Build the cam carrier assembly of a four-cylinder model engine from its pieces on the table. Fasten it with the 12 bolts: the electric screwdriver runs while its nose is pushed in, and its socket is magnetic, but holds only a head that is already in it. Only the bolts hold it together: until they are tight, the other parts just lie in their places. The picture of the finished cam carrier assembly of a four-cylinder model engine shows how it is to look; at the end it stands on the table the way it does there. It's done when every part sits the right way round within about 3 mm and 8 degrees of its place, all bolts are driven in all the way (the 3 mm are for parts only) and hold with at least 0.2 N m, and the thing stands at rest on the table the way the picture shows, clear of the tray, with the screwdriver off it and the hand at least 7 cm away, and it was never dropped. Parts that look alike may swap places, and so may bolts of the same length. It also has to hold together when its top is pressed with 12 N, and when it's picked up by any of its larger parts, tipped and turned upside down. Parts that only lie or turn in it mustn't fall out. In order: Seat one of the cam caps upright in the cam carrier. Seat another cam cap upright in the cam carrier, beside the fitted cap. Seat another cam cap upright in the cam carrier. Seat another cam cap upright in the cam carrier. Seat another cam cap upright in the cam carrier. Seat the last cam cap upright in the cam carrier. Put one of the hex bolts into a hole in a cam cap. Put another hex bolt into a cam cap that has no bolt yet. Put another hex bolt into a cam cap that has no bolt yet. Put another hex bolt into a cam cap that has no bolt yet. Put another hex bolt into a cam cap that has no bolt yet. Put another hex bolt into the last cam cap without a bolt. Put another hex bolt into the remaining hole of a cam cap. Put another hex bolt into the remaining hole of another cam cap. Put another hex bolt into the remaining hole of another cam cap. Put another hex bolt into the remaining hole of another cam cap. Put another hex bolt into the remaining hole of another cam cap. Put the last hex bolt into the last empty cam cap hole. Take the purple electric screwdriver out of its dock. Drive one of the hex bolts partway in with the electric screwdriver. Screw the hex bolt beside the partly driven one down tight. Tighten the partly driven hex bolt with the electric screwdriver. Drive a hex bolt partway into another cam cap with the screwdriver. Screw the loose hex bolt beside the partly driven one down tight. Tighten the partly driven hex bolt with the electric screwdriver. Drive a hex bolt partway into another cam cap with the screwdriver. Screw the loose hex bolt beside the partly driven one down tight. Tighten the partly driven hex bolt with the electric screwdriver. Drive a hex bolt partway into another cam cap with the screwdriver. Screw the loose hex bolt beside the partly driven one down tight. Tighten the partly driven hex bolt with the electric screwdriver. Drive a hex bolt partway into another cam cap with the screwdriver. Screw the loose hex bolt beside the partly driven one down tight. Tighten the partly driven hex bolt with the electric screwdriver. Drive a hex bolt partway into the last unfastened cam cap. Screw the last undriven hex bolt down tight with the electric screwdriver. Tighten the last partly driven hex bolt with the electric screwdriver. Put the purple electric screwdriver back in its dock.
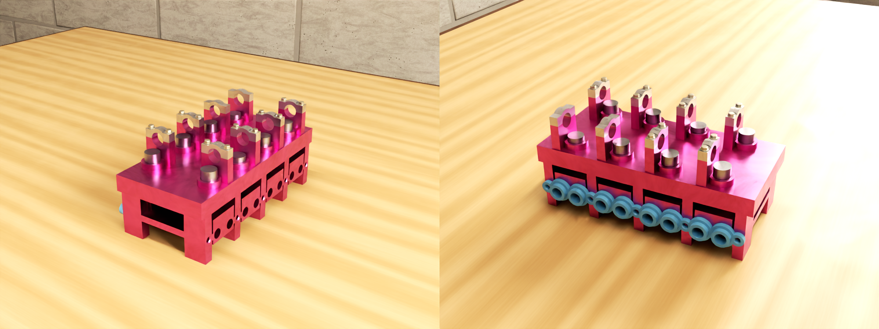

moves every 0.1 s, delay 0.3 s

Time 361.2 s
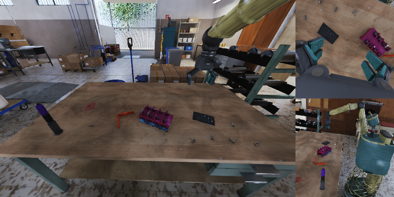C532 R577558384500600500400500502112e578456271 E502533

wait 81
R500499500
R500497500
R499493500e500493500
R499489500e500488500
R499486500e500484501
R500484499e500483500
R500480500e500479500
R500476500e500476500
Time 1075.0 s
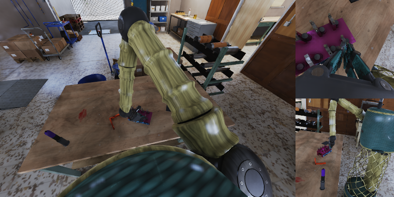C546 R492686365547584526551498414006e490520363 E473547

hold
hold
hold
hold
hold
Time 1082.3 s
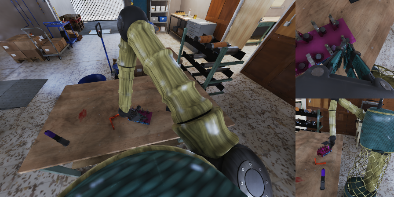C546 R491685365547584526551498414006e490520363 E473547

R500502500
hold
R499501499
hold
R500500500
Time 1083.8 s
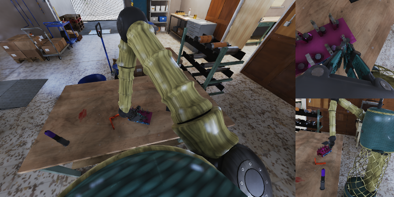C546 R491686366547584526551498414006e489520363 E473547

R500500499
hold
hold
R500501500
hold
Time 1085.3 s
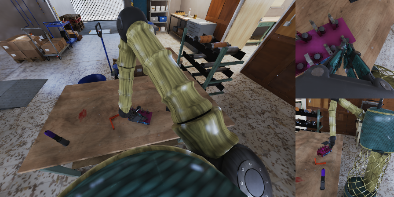C546 R491686365547584526551498414006e489520363 E473547

hold
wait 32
R499500500500500500506
hold
R500500500
hold
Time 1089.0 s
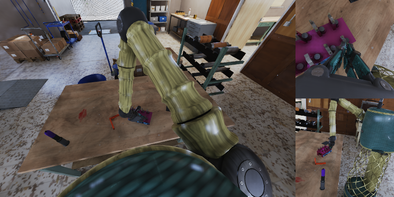C546 R491686365547584526551498414006e489520363 E473547

hold
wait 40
R500498500
R500495500
R500491500
R500487500
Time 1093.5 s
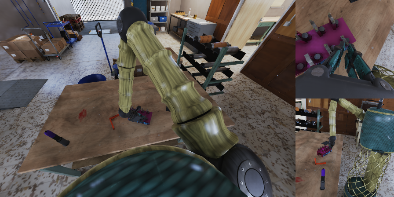C546 R491686365547584526551498414012e489520363 E473547

R504483502498503502500
R509480506496507505503
R516482512493512507500e552479513
R521486516491516509496
R525489519490520512500e578488520
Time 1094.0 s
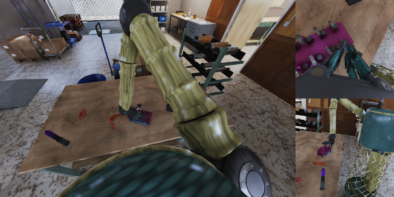C546 R494677367544587520545497411016e498512363 E473547

R532489525490524516500e583487514
R537491528490527519500e587488509
R540492527492529520500e588493504
R541494526494529520500e589498500
R537498524497527519500e578503497
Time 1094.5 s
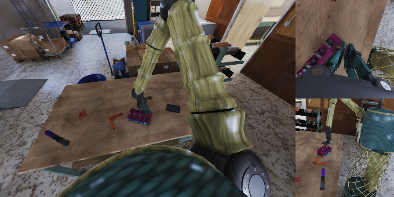C546 R508672378524597491512488401009e538505371 E473547

R533501520499524516500e566506495
R530503519501522514500e565511493
R531505519503523514500
R535510519504526514500
R539513519506529515500
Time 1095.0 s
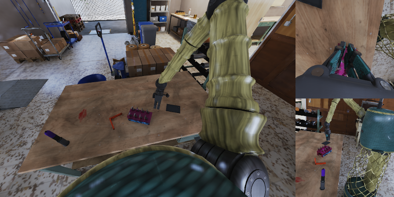C546 R527672390485598484470480407009e579507369 E473547

R541516519508532514500
R543517518511534513500
R543517517513535510500
R544518516515536507500
R544519517516537503500
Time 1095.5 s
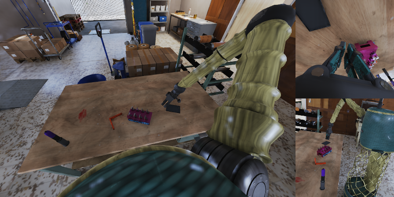C546 R547679400458590512430477432009e619522358 E473547

R544521516516538500500e501521509
R543522515516538496500
R540521513515537492500e482530525
R534520512513534490500
R528518510510530490500e479534525
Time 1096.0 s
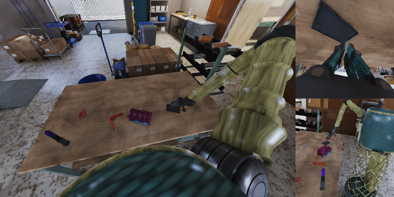C546 R572690410479577560402484487009e627535358 E473547

R522516509508524491500e474528525
R516514508506518492500
R506510505503511495500
R500505503501505498500
hold
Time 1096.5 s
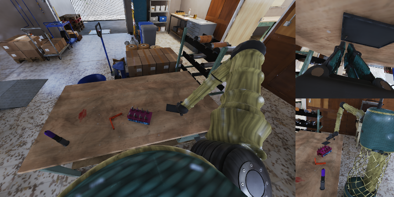C546 R587700415525566571406498534009e616550370 E473547

hold
hold
hold
hold
hold
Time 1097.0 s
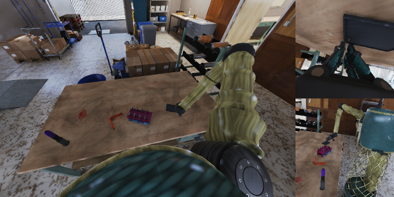C546 R588701416529565571408500538009e614551372 E473547

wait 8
R500500500500500499500
R499503500499500497500
R498504500499500496500
R498504500499500496500
R499504500498500496500
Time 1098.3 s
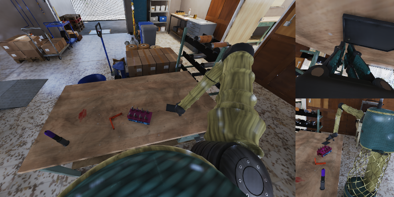C546 R588702416530564570408502538009e612552373 E473547

R499502500498500497500
R499501500499500497500
R499501499499500497500
hold
R499500500
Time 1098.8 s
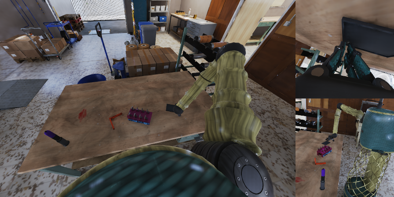C546 R587704416535564569408509538009e606553376 E473547

hold
R499500500
hold
R498499500
R498499500
R497499500
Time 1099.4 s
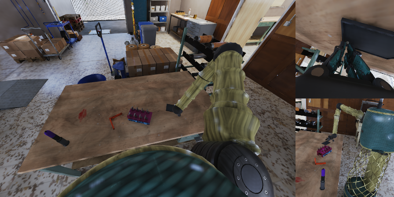C546 R587704416535564568408510538009e604553377 E473547

hold
R498499500501500501500
R499499500501500502500
R500500500501500504500
R500500499502500504500
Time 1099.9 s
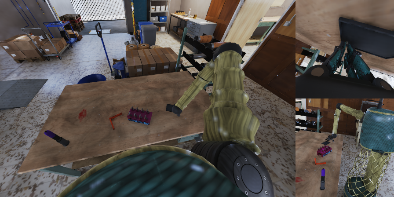C546 R586704416535564569408509538009e604553377 E473547

R500500499502500504500
R500501499502500504500
R501501500
R501501499501500502500
hold
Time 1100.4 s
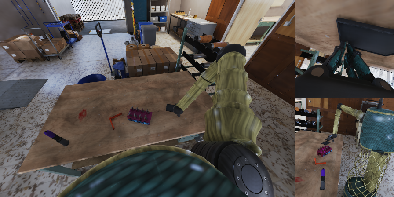C546 R586704417531564570408502538009e609554375 E473547

R499501499e505502498
hold
hold
hold
hold
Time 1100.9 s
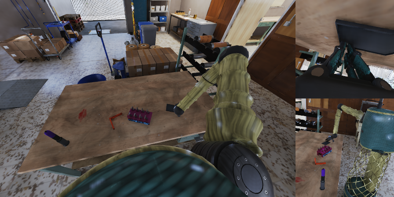C546 R586705416529564571408500538009e612555374 E473547

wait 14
R500499500500500500497
hold
hold
hold
hold
hold
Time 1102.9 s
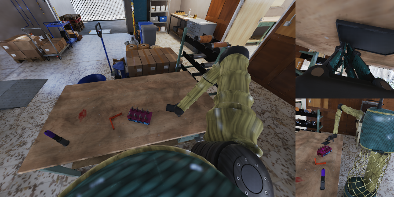C546 R586705416529564571408500538006e612555374 E473547

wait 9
R499498500
R499495499500499500500
R497490498499497501500
R493486496498493503500
R487482494497487507500
R481480490495480510500
R475480488493475511500e524469476
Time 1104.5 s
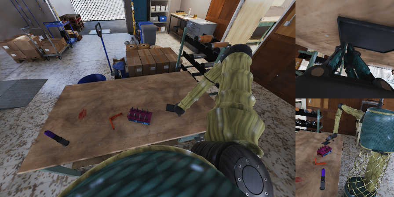C546 R585701416524566571406498533006e614551372 E473547

R470481487491471511500
R466482487489469511500
R462481485487466510500
R459479485486463507500
R457479485485462503500
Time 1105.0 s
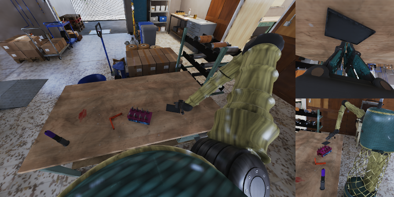C546 R571692410479576562402481490006e628537358 E473547

R455479486485462500500
R453479487486462496500
R453479487488463493500
R451479485489463490500
R451481483491465488500
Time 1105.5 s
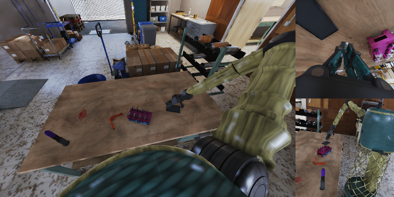C546 R548681402450585514428468438006e634534352 E473547

R451483483494468486500
R453485482496470486500
R451487479498470484500e420479525
R448490475501468481500e424489522
R447495473505468479500e423498521
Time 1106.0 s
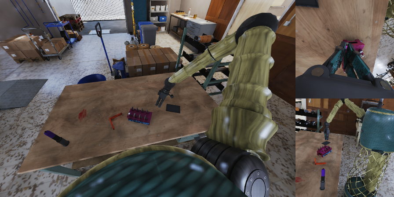C546 R523672394474594476469469410006e600522369 E473547

R448500472508469479500e421505519
R448506470512469479500e416512516
R448511470515470480500e414521513
R452514472516473482500e419530510
R459516475516477485500e429534507
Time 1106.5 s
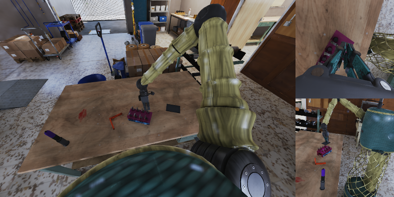C546 R496670380524596486516482403006e558521379 E473547

R471515480514482490500
R481514485511487494500
R490511491506493496500
R496507496502497498500
R500504500
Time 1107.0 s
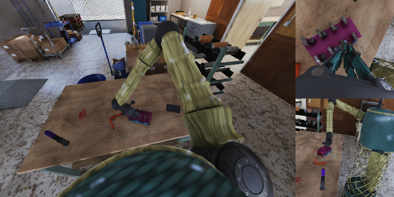C546 R477678368545586525550499413006e519533380 E473547

hold
hold
hold
hold
hold
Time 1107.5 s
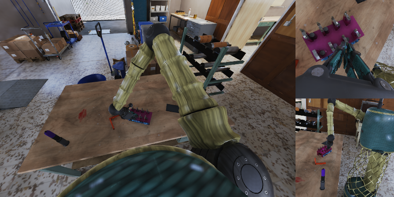C546 R476680367546584528552499415006e515535380 E473547

hold
hold
hold
hold
hold
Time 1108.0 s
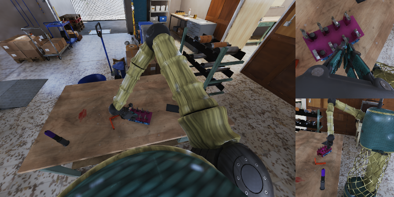C546 R476680367546584527552499415006e515534380 E473547

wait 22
R501500500
R502501501
R504502502
R505503502
R505503502
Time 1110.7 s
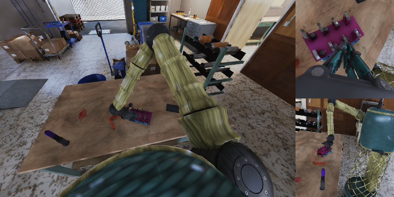C546 R476680367546584527552499415006e515534380 E473547

R504504502
R504504501
R503503501
R501502501
R500502500
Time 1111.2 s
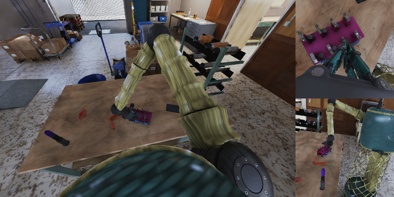C546 R479682368546584527552499415006e516535380 E473547

hold
R500501499
hold
R500501499
hold
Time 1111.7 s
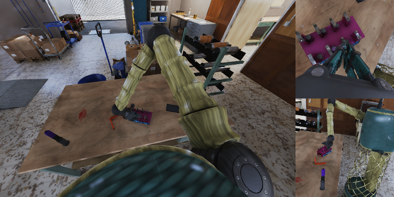C546 R479683368546584527552499415006e516536381 E473547

R500501500
R500500500
hold
hold
hold
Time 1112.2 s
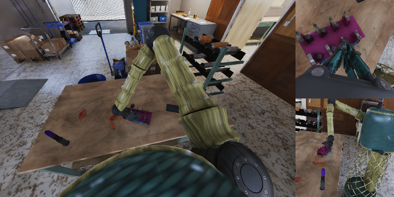C546 R479683368546584527552499415006e516536381 E473547

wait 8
R499500500
R499501500
hold
R500501499
R501500499500500501500
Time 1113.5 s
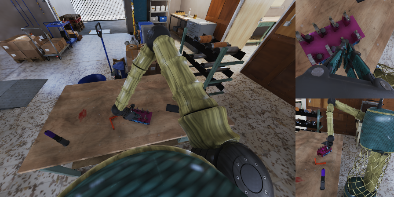C546 R479683368546584528552499415006e515536381 E473547

R501500500
R501500501
R499501501
hold
R499501499
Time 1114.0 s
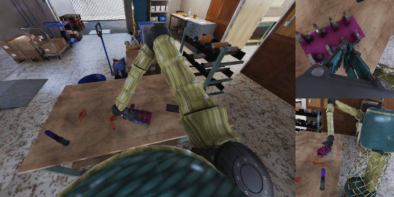C546 R479683368546584528552500415006e516536381 E473547

R500500498
R500500500500500500500
R500500500
R500500500
hold
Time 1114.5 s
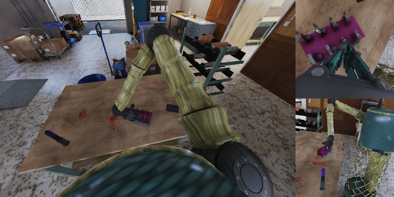C546 R479683368546584528552500415006e515536380 E473547

hold
hold
hold
hold
hold
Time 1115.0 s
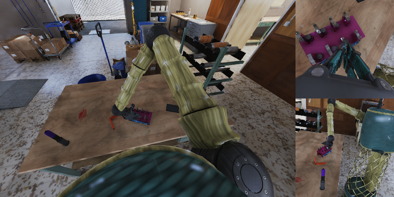C546 R479683368546584528552500415006e515536380 E473547

R500499499
R500498499499501500500
R497495498498502499500
R494493497496503497500
R492493497496503497500
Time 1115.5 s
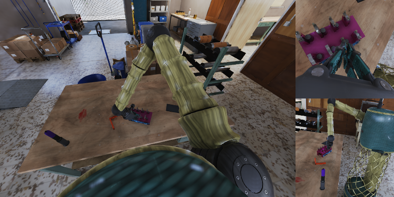C546 R479683368546585527552499414006e516536380 E473547

R493496497496503498500
R495498498
R498499499499501499500
hold
R500500500
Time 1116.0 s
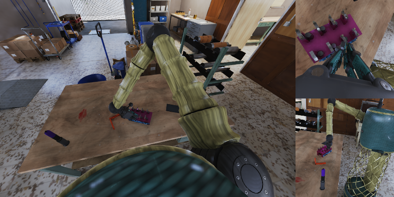C546 R476680367550584520547492412006e515536380 E473547

hold
hold
hold
hold
hold
hold
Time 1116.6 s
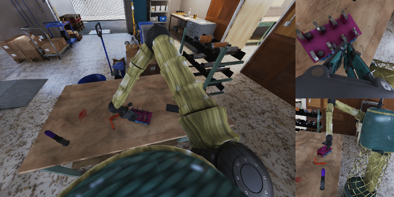C546 R476680367551584519547492412006e515536380 E473547

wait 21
R502501500
R504502501
R505503502
R505503502
R505503501
R504503501
R503503502e504504502
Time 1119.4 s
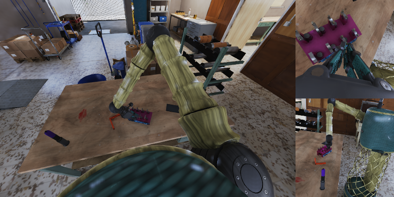C546 R478681368551584519547492412006e516536381 E473547

R502503501
hold
R501501500
R500501500
hold
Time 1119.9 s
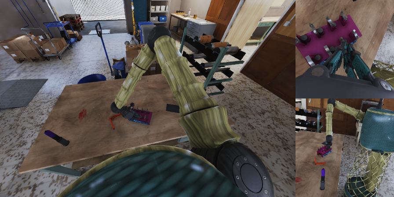C546 R479683368551584519547492412006e517537381 E473547

hold
hold
hold
hold
hold
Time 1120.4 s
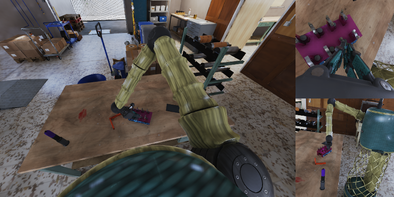C546 R480683368551584519547492412006e517537381 E473547

hold
hold
hold
hold
hold
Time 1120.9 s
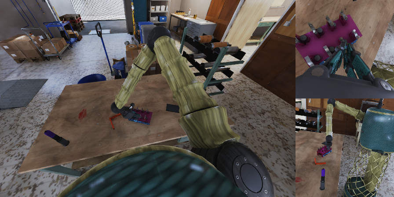C546 R480683368551584519547492412006e517537381 E473547

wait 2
R499500500
R498501501
hold
R499500499
R501501499
R502501499
hold
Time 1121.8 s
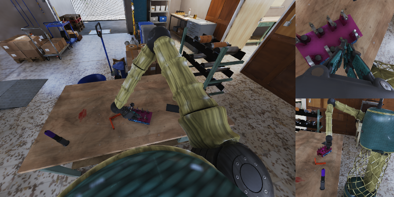C546 R479683369551584519547492412006e516538381 E473547

R500500501
R499501502
R499501501
R500500499
hold
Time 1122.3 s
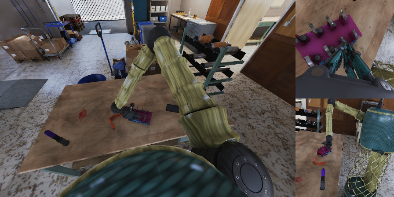C546 R479683369551584519547492412006e516537381 E473547

hold
hold
hold
hold
hold
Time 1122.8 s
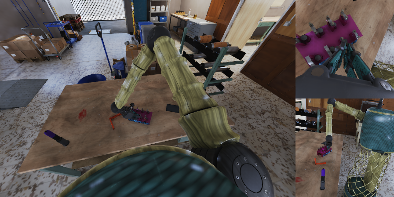C546 R479683369551584519547492412006e516537381 E473547

hold
hold
R499500500
R499500500500500501500
R498498498502498502500
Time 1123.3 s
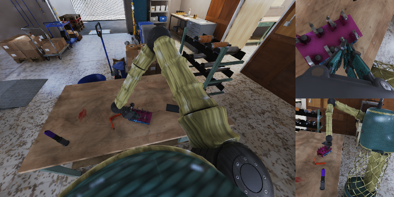C546 R479683369551584519547492412006e516537381 E473547

R497496497504497503500
R495494495507495504500
R494493494508494505500
R495494495507495504500
R497497496505497503500
